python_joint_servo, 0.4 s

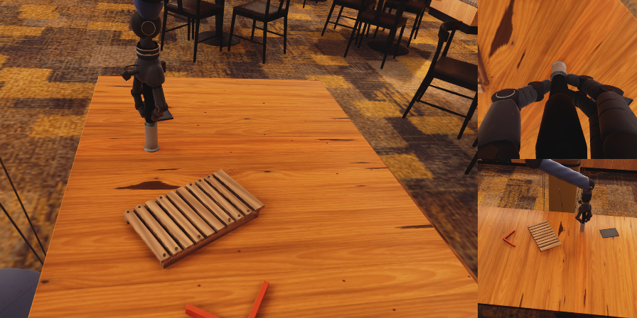R joints 84 -4 -119 95 -63 -9 69, 571 210 126, 2 0 -100, -50 86 -1, 19, tips 0 -20 173, 15 23 175, -15 19 175. Torso joints 914. Base. Camera 592 -812 708, 20 79 -58, 98 -18 10
arm.servo_j([1.471, -0.075, -2.070, 1.661, -1.096, -0.164, 1.198])
arm.gripper.move(0.019)
arm.move_thumb(0.000, -0.020, 0.173)
arm.move_index(0.015, 0.023, 0.175)
arm.move_middle(-0.015, 0.019, 0.175)
torso.move(0.914)
base.move(0.000, 0.000, 0.000)

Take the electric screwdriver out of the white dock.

arm.servo_j([1.465, -0.076, -2.074, 1.656, -1.094, -0.166, 1.195])
arm.gripper.move(0.002)
arm.move_thumb(0.000, -0.003, 0.167)
arm.move_index(0.015, 0.008, 0.172)
arm.move_middle(-0.015, 0.006, 0.171)
torso.move(0.913)
